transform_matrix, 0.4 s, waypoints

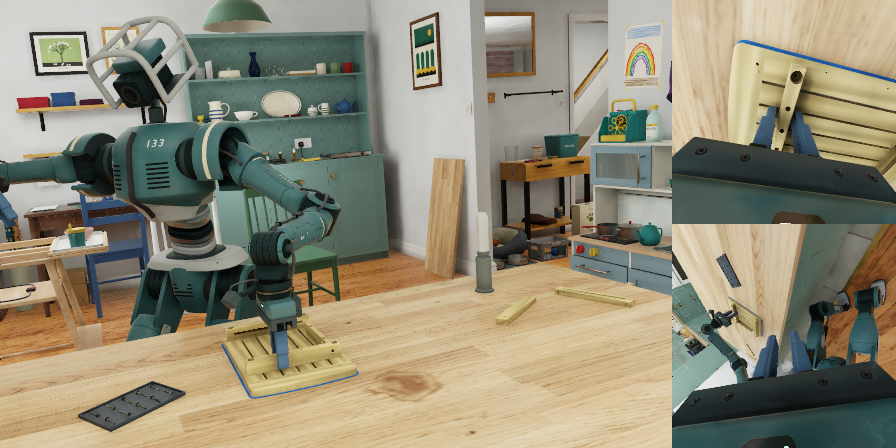R 374 -173 293, 1 64 -76, -28 -73 -62, 18. L 426 533 31, 0 0 -100, -74 -68 0, 23. Base. Camera 1344 1057 447, -91 -39 -16, -38 92 -8
right matrix: 0.961 -0.278 0.006 0.374 -0.216 -0.734 0.644 -0.173 -0.175 -0.620 -0.765 0.293; gripper: 0.018
left matrix: 0.678 -0.735 0.000 0.426 -0.735 -0.678 0.000 0.533 0.000 0.000 -1.000 0.031; gripper: 0.023
base: 0.000 0.000 0.000

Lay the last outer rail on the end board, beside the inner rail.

right matrix: 0.951 -0.309 0.007 0.375 -0.242 -0.731 0.638 -0.173 -0.192 -0.608 -0.770 0.293; gripper: 0.048
left matrix: 0.678 -0.735 0.000 0.427 -0.735 -0.678 0.000 0.533 0.000 0.000 -1.000 0.041
